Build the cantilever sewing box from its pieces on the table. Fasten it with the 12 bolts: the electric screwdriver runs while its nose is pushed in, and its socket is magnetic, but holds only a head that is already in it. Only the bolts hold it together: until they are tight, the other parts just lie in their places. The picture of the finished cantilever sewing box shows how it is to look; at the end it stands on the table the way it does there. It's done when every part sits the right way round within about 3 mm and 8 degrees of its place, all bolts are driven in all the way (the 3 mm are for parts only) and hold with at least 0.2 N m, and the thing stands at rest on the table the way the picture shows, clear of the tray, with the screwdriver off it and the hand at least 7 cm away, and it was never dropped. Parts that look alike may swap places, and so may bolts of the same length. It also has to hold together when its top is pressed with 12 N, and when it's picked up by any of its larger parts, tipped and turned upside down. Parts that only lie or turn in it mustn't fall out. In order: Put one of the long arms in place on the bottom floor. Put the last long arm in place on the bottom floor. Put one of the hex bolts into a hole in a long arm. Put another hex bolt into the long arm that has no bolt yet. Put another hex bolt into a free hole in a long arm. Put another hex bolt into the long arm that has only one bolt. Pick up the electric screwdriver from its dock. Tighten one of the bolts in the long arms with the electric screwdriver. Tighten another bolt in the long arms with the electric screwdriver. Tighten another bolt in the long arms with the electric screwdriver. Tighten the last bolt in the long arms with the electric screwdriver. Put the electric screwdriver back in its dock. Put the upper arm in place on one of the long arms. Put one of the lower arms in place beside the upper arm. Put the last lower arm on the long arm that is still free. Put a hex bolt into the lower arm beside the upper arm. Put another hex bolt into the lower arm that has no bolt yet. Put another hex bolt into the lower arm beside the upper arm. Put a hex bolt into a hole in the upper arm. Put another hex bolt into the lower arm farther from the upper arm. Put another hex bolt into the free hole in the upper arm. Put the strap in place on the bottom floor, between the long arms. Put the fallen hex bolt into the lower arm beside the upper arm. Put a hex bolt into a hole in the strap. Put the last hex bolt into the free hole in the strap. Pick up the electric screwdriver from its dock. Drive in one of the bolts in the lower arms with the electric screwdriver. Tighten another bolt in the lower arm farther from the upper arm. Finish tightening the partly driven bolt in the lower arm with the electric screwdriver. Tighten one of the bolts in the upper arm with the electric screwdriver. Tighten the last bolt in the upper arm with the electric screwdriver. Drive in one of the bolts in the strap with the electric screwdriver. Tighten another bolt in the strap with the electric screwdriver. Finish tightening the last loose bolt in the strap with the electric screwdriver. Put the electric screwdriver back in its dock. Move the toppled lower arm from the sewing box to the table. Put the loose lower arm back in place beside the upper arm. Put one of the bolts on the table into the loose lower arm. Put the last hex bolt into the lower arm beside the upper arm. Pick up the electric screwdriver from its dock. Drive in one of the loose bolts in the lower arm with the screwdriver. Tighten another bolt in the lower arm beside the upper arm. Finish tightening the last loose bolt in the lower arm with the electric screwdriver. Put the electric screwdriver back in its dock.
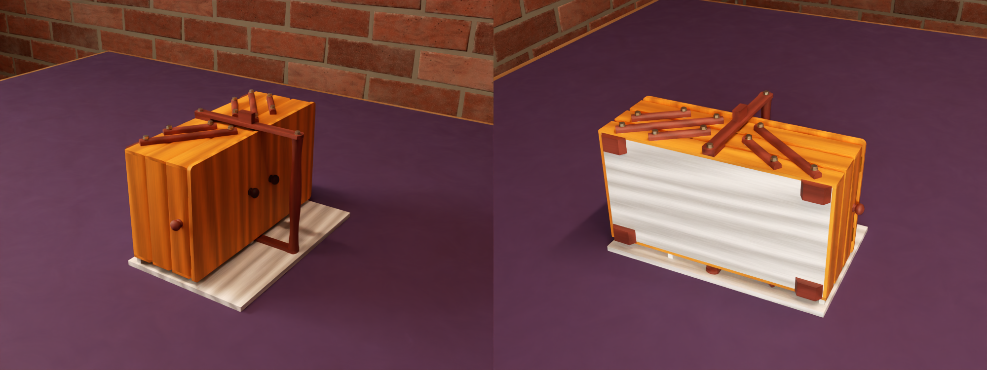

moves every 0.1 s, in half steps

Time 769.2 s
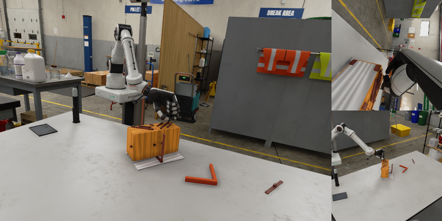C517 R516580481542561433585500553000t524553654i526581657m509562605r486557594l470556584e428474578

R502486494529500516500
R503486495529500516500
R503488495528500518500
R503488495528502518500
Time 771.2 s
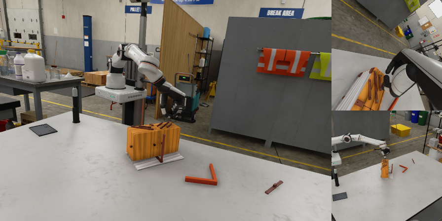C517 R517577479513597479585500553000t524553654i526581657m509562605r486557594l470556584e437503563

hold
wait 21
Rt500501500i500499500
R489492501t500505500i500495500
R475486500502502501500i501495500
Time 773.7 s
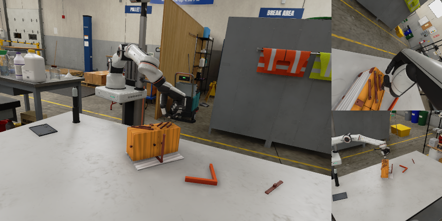C517 R517577479513597479585500553000t524553654i526581657m509562605r486557594l470556584e437503563

R459484498505504503500t500504500i501495500
R447492497507504504500t500499500i500499499
R433498495509504504500t500501499i500497498m500500498r500500498l500500499
R420502496511504505500m500500496r500500496l500500497
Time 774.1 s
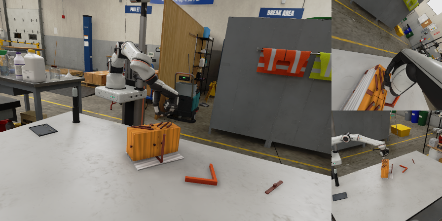C517 R505575478510598483586499550000t524557654i526576656m509562605r486557593l470556584e432500562

R409506499513504505500m500499495r500500496l500500496
R404512502514506508500m500500495r500500496
R401514506514506508500m500500496r500501497l500501497
R405514508515506506500m500501497r500501497
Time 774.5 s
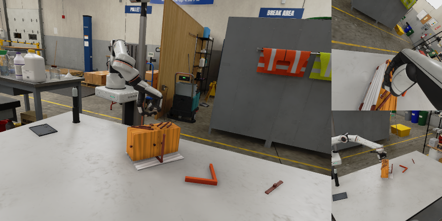C517 R487578477506599492588499547000t524557654i526575656m509562599r486557589l470556580e424498560

R402514510515506506500
R400516511515508506500
R401518514515508506500
R401518516515508506500
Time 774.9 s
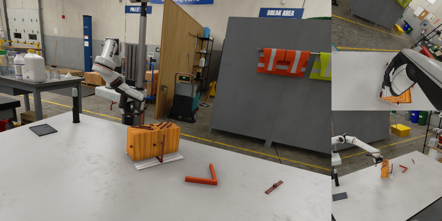C517 R462582480502600503591497541000t524557654i526575656m509562597r486558586l470557578e415496559

R405520515515508506500
R404520519515508506500
R404522519513508505500
R406522519511508505500
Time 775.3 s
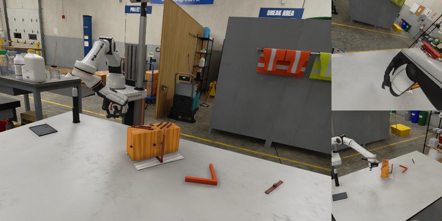C517 R441587484500599514594495535000t524557654i526575656m509562597r486558586l470557578e405497558

R408522520512508503500
R408522522512510503500
R404522519509510504500
R403524516509510504500
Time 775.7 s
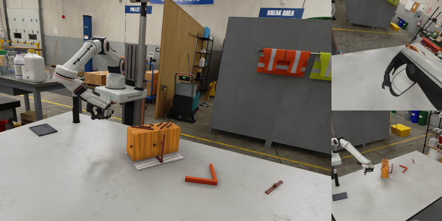C517 R420592488499598522596495527000t524557654i526575656m509562597r486558586l470557578e396498557

R403526514508510502500
R406526513508510502500
R403526516505510503500
R402526518503510503500
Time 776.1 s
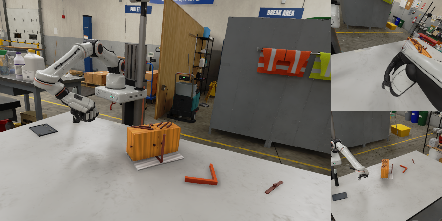C517 R399598491500596527598494519000t524557654i526575656m509562597r486558586l470557578e385502557

R400524520503510503500
R404526519501510502500
R404526521501510504500
R403524523499510504500
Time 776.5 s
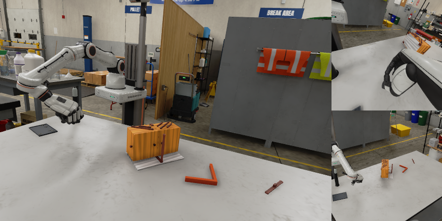C517 R377604495502596529599495511000t524557654i526575656m509562597r486558586l470557578e374506558

R403522523499510504500
R405522525497510503500
R406524527497508505500
R409524526497508505500
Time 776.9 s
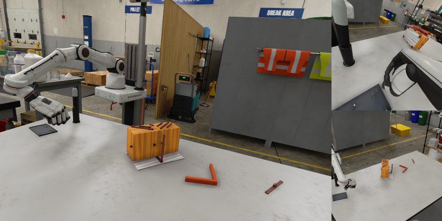C517 R359609499502596528600496504000t524557654i526575656m509562597r486558586l470557578e363510561

R415524526497508505500
R421522525497508505500
R432518522497506505500
R444518518495504505500
